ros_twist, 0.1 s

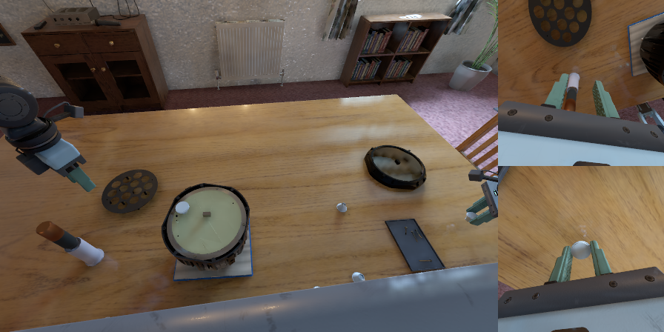R 368 -720 48, -1 0 -100, 86 -51 -1, 31. L 487 333 240, 0 0 -100, -59 -81 0, 42. Base. Camera 151 -13 628, 65 -8 -76, -12 -99 0

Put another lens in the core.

right_twist: {linear: {x: 0.000, y: 0.000, z: 0.000}, angular: {x: 0.00, y: 0.00, z: 0.00}}
right_gripper: {position: 0.000}
left_twist: {linear: {x: 0.000, y: 0.000, z: 0.000}, angular: {x: 0.00, y: 0.00, z: 0.00}}
left_gripper: {position: 0.042}
cmd_vel: {linear: {x: -0.195, y: 0.131}, angular: {z: 0.00}}
